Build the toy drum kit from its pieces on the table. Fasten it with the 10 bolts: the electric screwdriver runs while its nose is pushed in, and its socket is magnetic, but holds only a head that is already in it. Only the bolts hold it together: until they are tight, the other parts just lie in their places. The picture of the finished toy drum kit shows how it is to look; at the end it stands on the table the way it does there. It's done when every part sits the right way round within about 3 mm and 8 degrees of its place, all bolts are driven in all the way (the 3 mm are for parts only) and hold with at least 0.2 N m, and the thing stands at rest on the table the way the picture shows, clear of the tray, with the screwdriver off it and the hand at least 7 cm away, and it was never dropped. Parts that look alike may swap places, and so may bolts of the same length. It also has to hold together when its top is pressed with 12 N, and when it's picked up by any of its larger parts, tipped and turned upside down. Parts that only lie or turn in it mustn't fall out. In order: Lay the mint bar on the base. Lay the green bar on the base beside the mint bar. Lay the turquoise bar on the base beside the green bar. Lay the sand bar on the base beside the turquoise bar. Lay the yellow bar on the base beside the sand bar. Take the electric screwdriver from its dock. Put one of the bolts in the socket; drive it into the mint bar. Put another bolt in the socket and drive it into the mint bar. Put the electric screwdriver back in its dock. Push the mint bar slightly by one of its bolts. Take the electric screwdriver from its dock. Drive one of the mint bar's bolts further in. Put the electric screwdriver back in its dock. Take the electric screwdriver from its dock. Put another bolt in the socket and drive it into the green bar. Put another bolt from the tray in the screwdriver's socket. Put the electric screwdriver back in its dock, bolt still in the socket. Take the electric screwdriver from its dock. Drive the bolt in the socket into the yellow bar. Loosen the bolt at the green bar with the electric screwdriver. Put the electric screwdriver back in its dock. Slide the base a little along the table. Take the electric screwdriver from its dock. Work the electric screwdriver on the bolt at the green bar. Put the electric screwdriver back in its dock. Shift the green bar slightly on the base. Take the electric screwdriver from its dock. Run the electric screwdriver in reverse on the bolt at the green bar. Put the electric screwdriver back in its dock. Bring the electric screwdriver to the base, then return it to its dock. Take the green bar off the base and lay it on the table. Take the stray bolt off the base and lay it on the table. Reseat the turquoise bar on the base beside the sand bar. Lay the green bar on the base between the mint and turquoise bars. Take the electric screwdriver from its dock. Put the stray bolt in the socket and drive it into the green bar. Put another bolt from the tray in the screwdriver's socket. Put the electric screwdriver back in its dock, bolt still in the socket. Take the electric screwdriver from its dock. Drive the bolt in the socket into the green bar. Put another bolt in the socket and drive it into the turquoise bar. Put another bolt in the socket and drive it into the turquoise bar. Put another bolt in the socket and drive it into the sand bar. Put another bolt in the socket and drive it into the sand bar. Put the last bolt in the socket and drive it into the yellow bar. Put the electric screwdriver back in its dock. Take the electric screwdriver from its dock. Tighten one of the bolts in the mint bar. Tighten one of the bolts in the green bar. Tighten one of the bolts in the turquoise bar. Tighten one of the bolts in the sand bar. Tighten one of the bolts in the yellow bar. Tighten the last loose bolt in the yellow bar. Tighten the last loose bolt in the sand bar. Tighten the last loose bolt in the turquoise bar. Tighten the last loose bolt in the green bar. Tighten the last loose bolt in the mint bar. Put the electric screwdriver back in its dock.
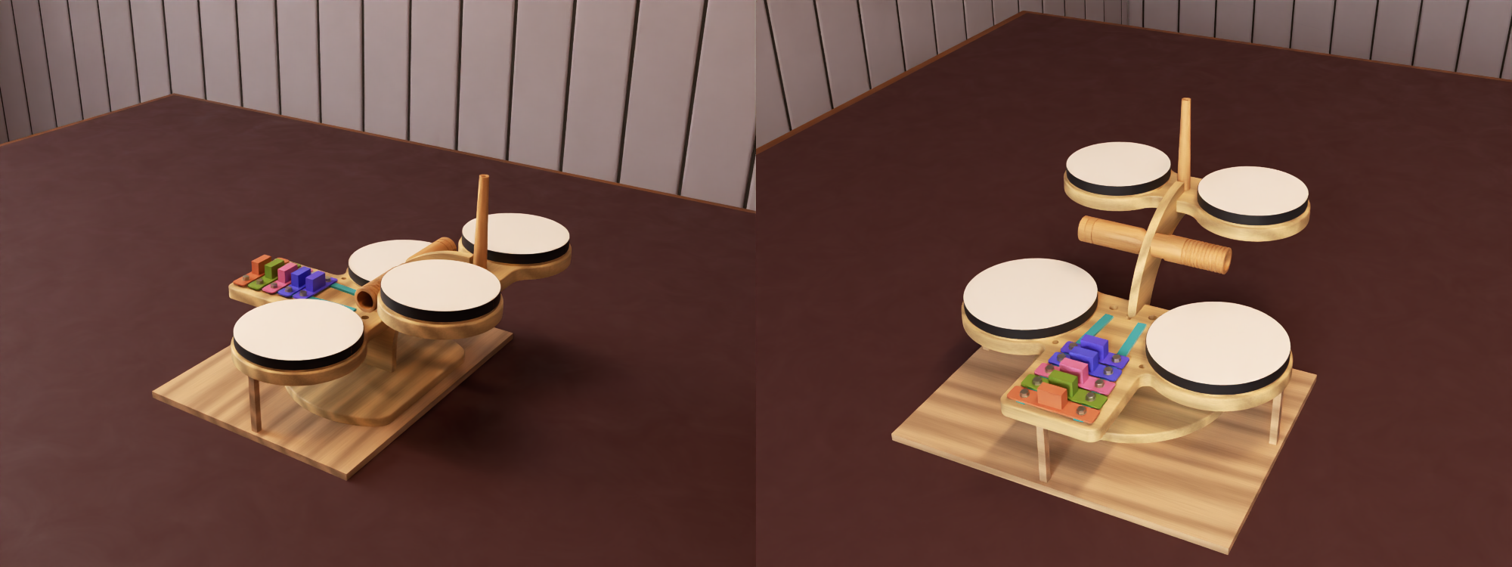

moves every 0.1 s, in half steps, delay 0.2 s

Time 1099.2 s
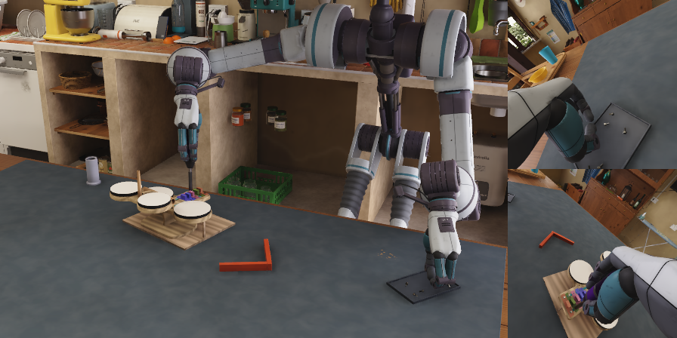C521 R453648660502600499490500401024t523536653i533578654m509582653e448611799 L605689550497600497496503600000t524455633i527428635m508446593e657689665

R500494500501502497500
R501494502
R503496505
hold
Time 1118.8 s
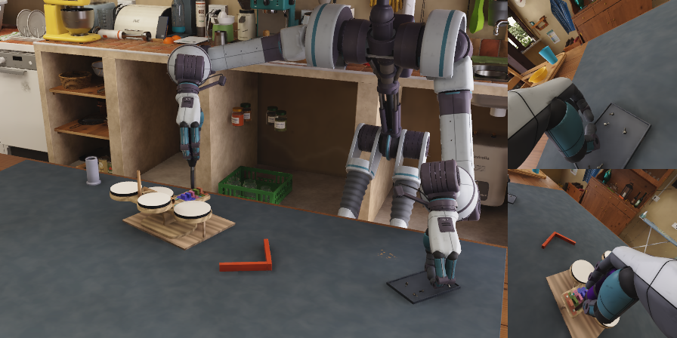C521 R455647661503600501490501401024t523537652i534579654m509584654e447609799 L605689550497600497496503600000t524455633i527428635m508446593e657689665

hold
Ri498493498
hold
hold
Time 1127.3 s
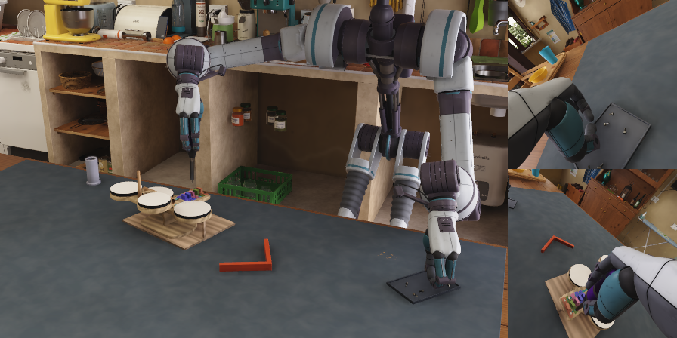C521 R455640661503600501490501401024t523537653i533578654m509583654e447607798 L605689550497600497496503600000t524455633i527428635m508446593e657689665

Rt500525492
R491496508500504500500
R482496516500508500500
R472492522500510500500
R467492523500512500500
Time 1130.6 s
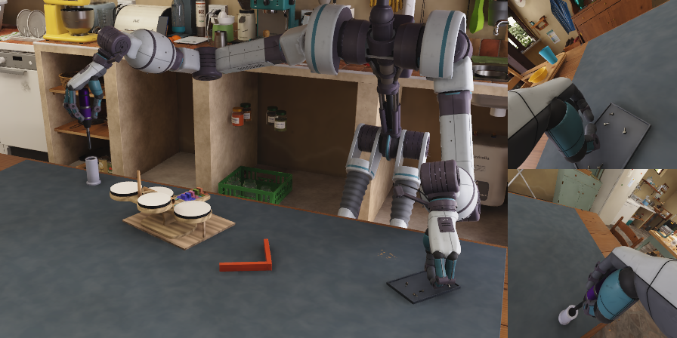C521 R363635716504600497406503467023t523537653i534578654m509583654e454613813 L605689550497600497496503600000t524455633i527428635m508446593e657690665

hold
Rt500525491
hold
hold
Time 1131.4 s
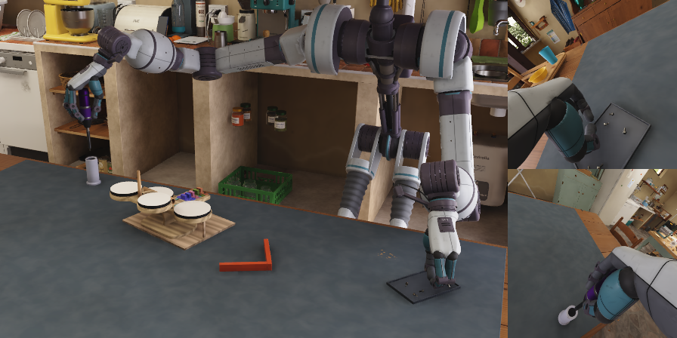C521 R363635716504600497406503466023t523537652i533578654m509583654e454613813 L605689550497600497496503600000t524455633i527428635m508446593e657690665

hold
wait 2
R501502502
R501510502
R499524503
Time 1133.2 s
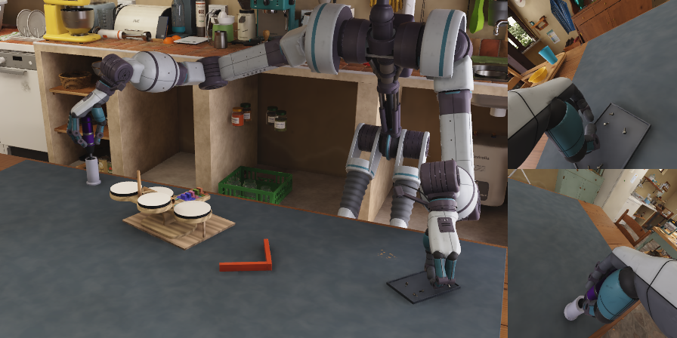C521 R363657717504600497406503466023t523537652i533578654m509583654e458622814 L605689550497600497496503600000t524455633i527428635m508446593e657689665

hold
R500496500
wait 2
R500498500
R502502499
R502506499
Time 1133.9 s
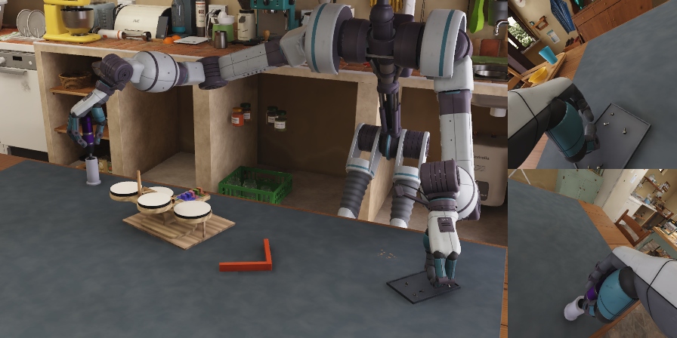C521 R363657716504600497406503466023t523537652i533578654m509583654e458622814 L605689550497600497496503600000t524455633i527428635m508446593e657689665

R502512499
R500514500
R500516500
R500512500t499525492
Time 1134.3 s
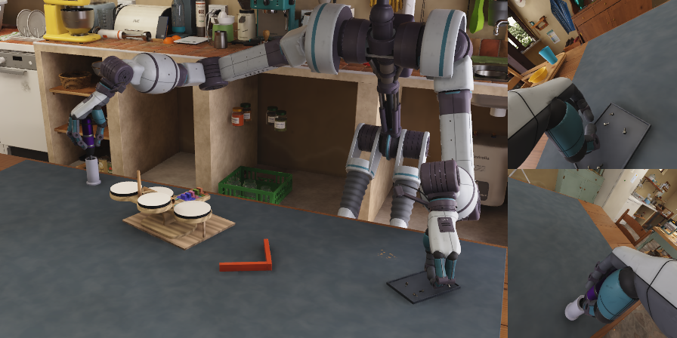C521 R363660716504600497406503466023t523537652i533578654m509583654e459623814 L605689550497600497496503600000t524455633i527428635m508446593e657689665

R501508497
hold
R500498500
Rt499524492
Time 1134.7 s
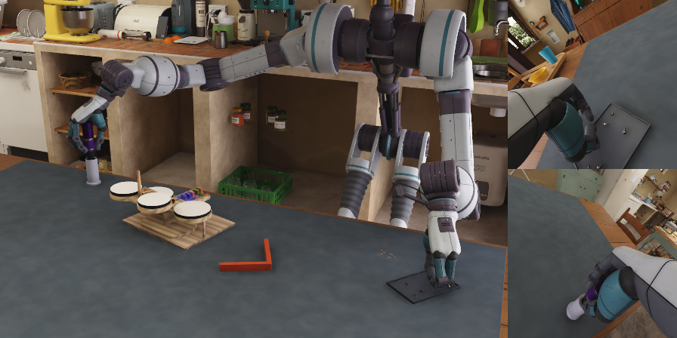C521 R363662716504600497406503466023t522537653i533578654m509583654e459624814 L605689550497600497496503600000t524455633i527428635m508446593e657689665

hold
Rm499481492
hold
Ri499495499
Rt500523492
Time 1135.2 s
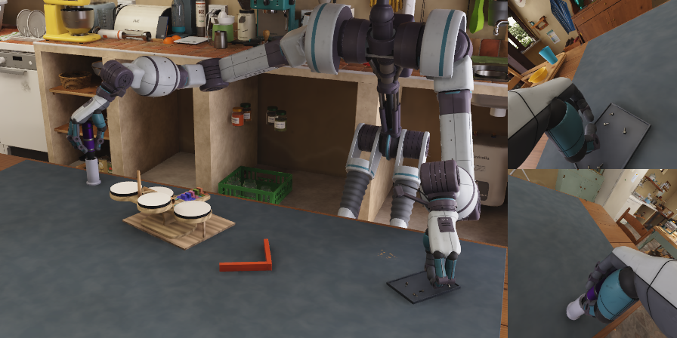C521 R363662716504600497406503466023t522537653i533578654m509583654e459624814 L605689550497600497496503600000t524455633i527428635m508446593e657689665

R501498502
R501500502
hold
hold
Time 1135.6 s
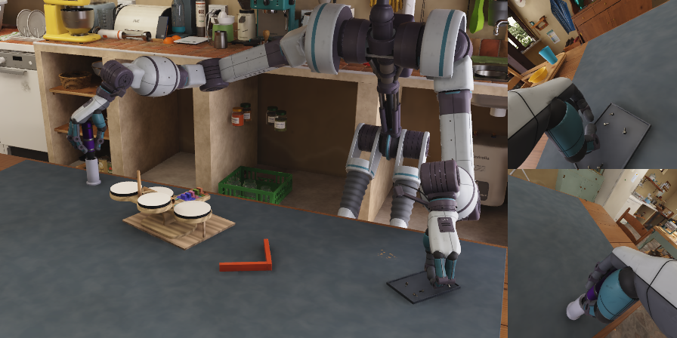C521 R363662716504600497406503466023t522537653i533578654m509583654e459624814 L605689550497600497496503600000t524455633i527428635m508446593e657689665

R500498500
hold
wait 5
R502500499
hold
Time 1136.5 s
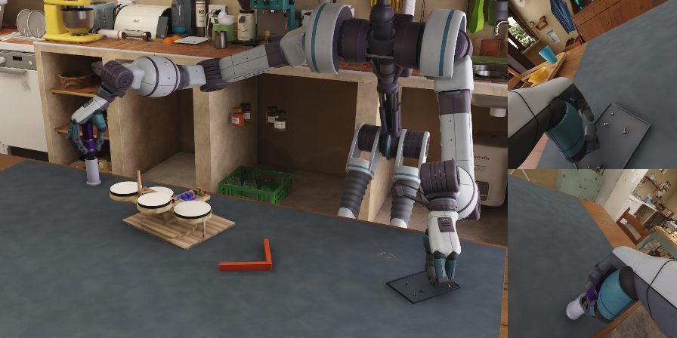C521 R363663716504600497406503466023t522537652i533578654m509583654e459624814 L605689550497600497496503600000t524455633i527428635m508446593e657689665

hold
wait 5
Rt500522493
hold
R500500500
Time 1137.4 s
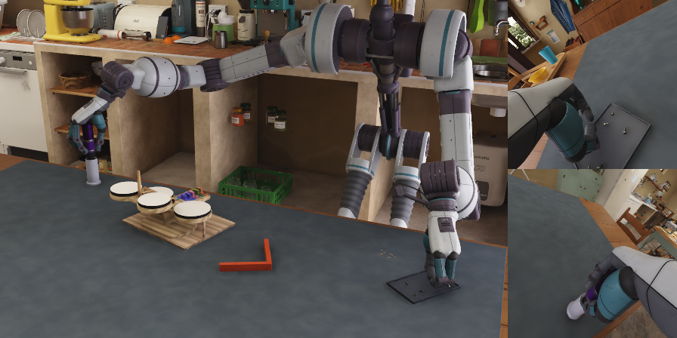C521 R363663716504600497406503466023t522537653i533578654m509583654e459624814 L605689550497600497496503600000t524455633i527428635m508446593e657689665

hold
R501500502
hold
Rm500482492
hold
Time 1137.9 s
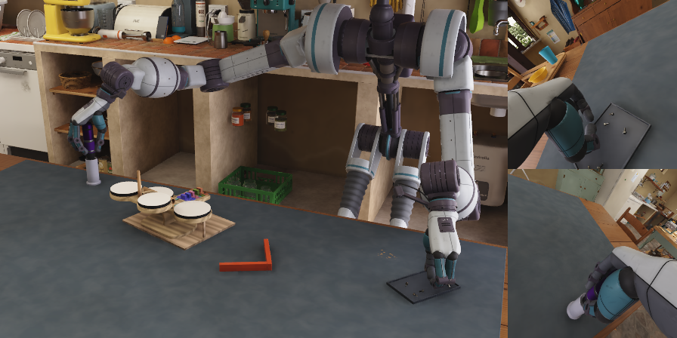C521 R363664716504600497406503466023t522537653i533578654m509583654e459625814 L605689550497600497496503600000t524455633i527428635m508446593e657689665

hold
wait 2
R499498498
R499500498
hold
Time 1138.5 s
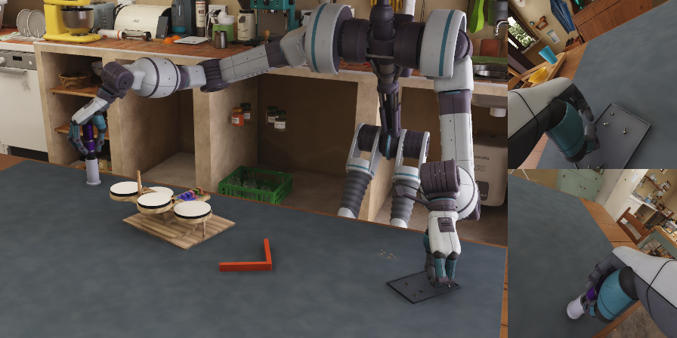C521 R363664716504600497406503466023t522537653i533577654m510583654e459624814 L605689550497600497496503600000t524455633i527428635m508446593e657689665

hold
hold
hold
Rt501522493
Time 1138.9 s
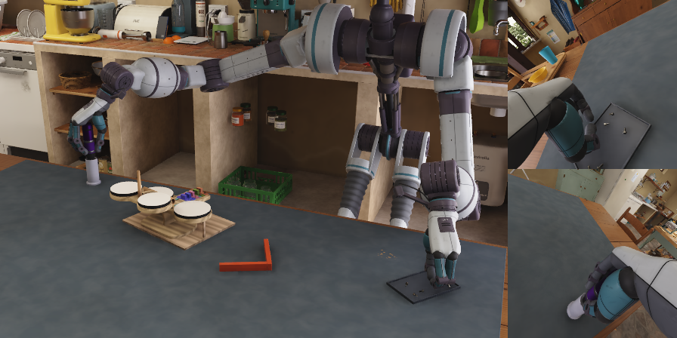C521 R363664716504600497406503466023t522537653i533577654m510583654e459624814 L605689550497600497496503600000t524455633i527428635m508446593e657689665

hold
hold
hold
hold
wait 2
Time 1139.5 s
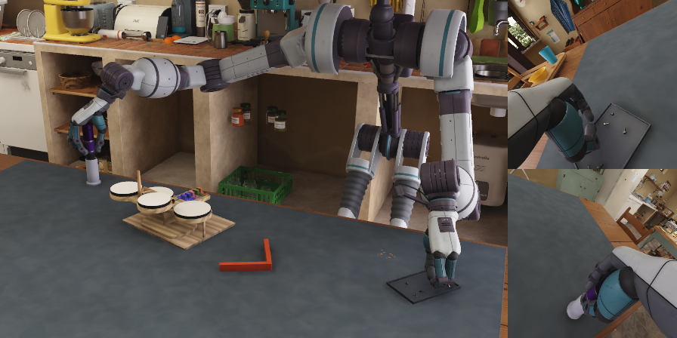C521 R363664716504600497406503466023t523537653i533577654m510583654e459624814 L605689550497600497496503600000t524455633i527428635m508446593e657689665

hold
hold
hold
hold
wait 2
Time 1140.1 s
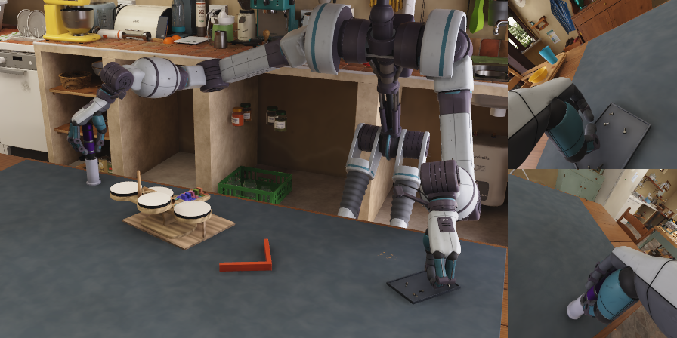C521 R363664716504600497406503466023t523537653i533577654m510583654e459624814 L605689550497600497496503600000t524455633i527428635m508446593e657689665

hold
hold
hold
hold
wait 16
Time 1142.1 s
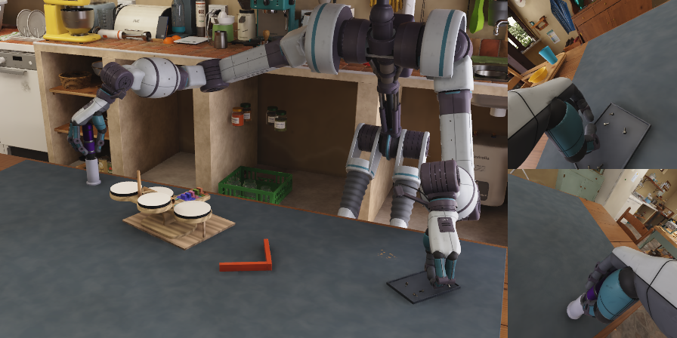C521 R363664716504600497406503466023t523537653i533577654m510583654e459624814 L605689550497600497496503600000t524455633i527428635m508446593e657689665

hold
hold
hold
hold
Ri499496499
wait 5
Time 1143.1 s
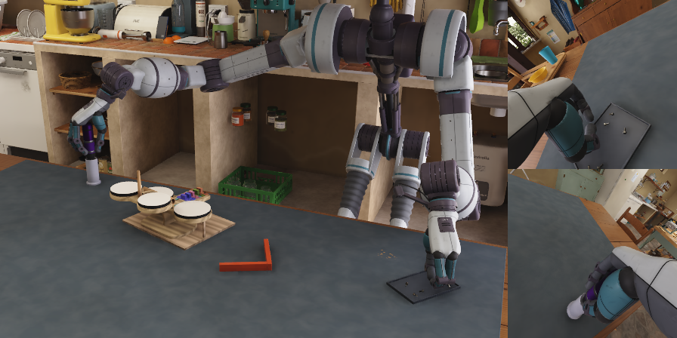C521 R363664716504600497406503466024t523537653i533578654m510583654e459624814 L605689550497600497496503600000t524455633i527428635m508446593e657689665

hold
hold
hold
hold
Rt501522493
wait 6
Rt500522493
hold
hold
hold
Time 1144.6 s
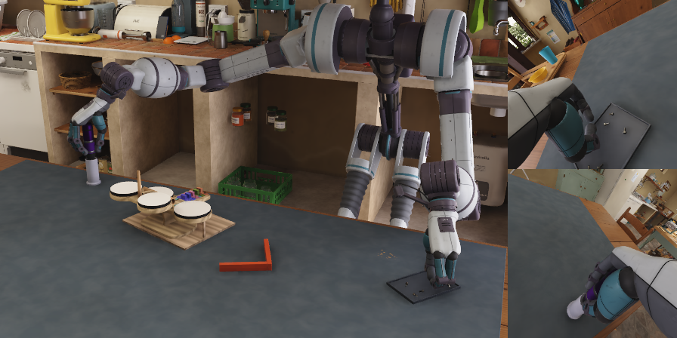C521 R363664716504600497406503466024t523537653i533578654m510583654e459624814 L605689550497600497496503600000t524455633i527428635m508446593e657689665

hold
hold
hold
hold
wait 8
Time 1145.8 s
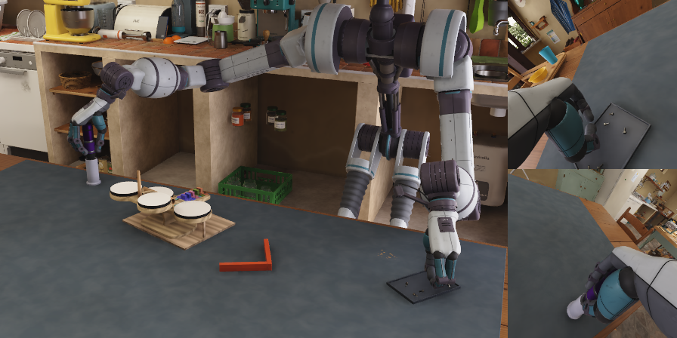C521 R363664716504600497406503466024t523537653i533578654m510583654e459624814 L605689550497600497496503600000t524455633i527428635m508446593e657689665

hold
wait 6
Rt499522493
hold
hold
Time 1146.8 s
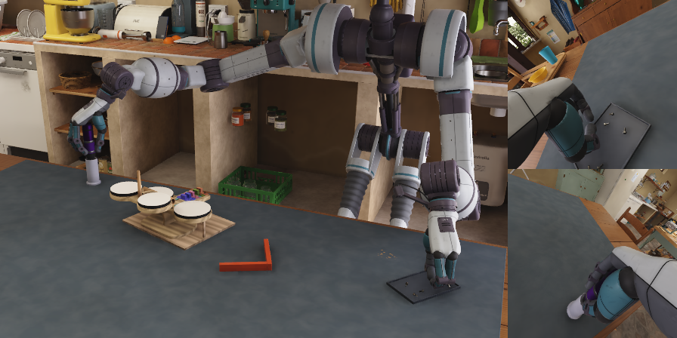C521 R363664716504600497406503466024t523537653i533578654m510583654e459624814 L605689550497600497496503600000t524455633i527428635m508446593e657689665

hold
hold
hold
hold
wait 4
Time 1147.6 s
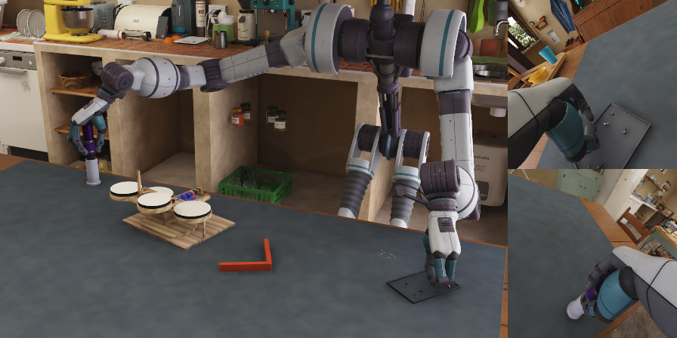C521 R363664716504600497406503466024t523537653i533578654m510583654e459624814 L605689550497600497496503600000t524455633i527428635m508446593e657689665

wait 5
R500500500
hold
R501500502
R501502502
hold
hold
hold
hold
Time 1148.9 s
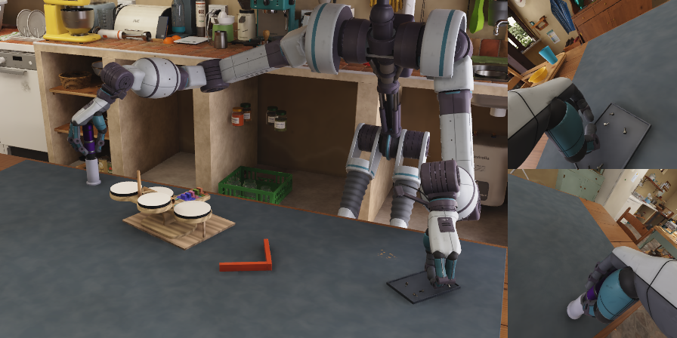C521 R363664716504600497406503466023t523537653i533578654m510583654e460625814 L605689550497600497496503600000t524455633i527428635m508446593e657689665

hold
Rm498481492
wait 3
Rt499523493
hold
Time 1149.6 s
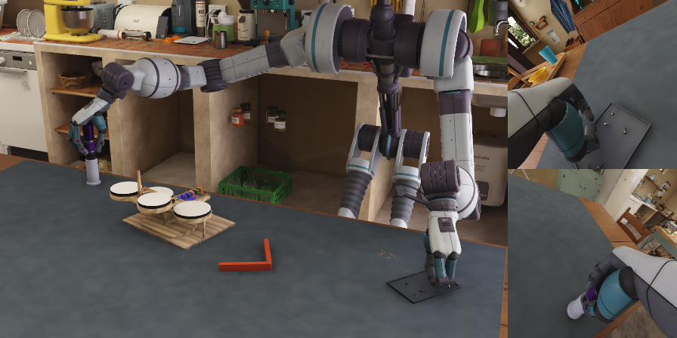C521 R363664716504600497406503466023t523537653i533578654m508583654e460625814 L605689550497600497496503600000t524455633i527428635m508446593e657689665

hold
hold
hold
hold
Rt499522493
hold
Rm500482492
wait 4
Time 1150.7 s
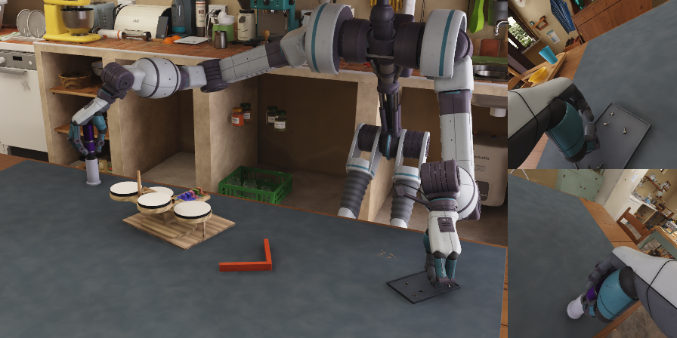C521 R363664716504600497406503466023t523537653i533578654m509583654e460625814 L605689550497600497496503600000t524455633i527428635m508446593e657689665

Rt498523493
hold
hold
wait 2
Rt499522493
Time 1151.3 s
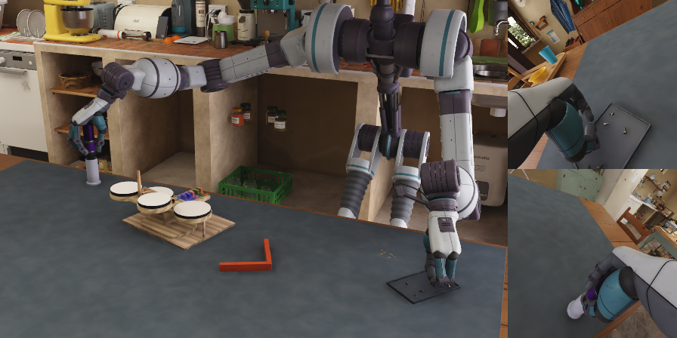C521 R363664716504600497406503466023t523536653i533578654m509583654e460625814 L605689550497600497496503600000t524455633i527428635m508446593e657689665

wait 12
Rt498523493
hold
Rt499517495i499497499m500486495
Rt500506499i500499500m500495499
Rt500499500i500501500m499500500
R500500500m500501500
Ri500501500
Rt500499500i500501500m500501500
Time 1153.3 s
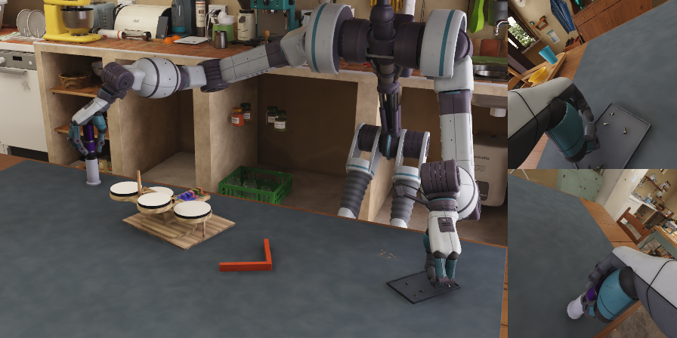C521 R363664716504600497406503466026t523535653i533578654m508584654e460625814 L605689550497600497496503600000t524455633i527428635m508446593e657689665

R500498500t500497500i500504500m500503500
Rt499492500i500510500m500507500
Rt499490500i500515500m500511500
R499500498t499489500i500513500m500511500
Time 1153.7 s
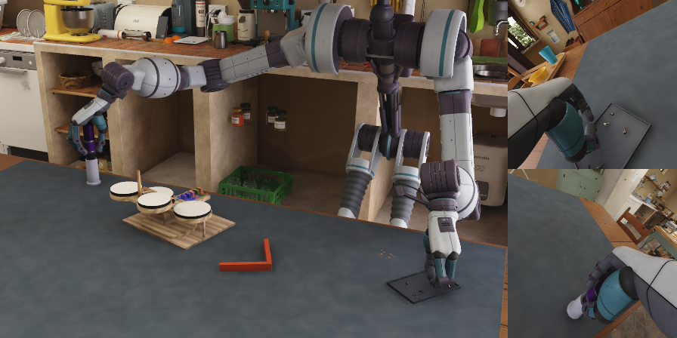C521 R363664716504600497406503466039t522529653i533586654m509590654e460625814 L605689550497600497496503600000t524455633i527428635m508446593e657689665

R499498498t499489500i500511500m500511500
R499488498m500506500
R500476500m500502500
R502460499m500499500
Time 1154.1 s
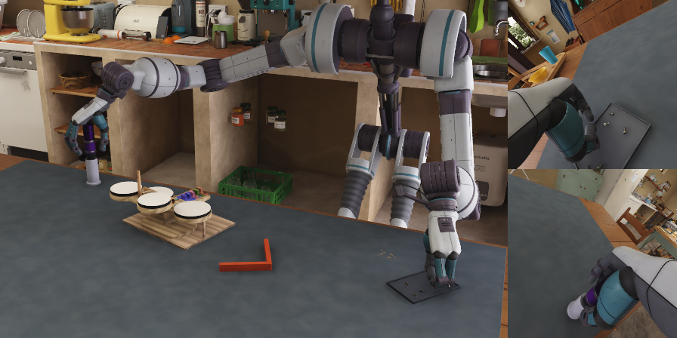C521 R363663716504600497406503466062t521518653i534599654m509602654e459624814 L605689550497600497496503600000t524455633i527428635m508446593e657689665

R503448498
R502438499m500499500
R500434500
R501434502
